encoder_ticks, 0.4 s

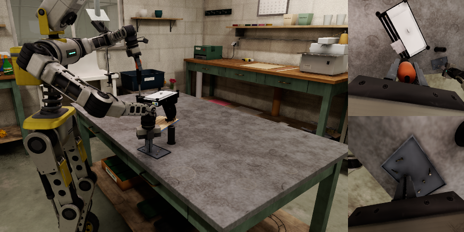R joints 57 16 -87 70 61 -74 128, 455 -62 775, 0 0 -100, 94 33 0, 4. L joints 109 70 -91 126 91 -96 75, 381 283 1126, 24 8 -97, 33 -94 0, 34. Torso joints 480. Base. Camera 567 -1196 1336, 1 95 -32, 100 -1 0
2693,2227,1056,2844,2745,1211,3509,4,3288,2844,1018,3485,3086,952,2899,34,480,0,0,2048

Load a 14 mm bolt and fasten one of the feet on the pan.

2692,2221,1055,2841,2743,1211,3512,0,3283,2842,1014,3485,3080,956,2900,24,480,0,0,2048
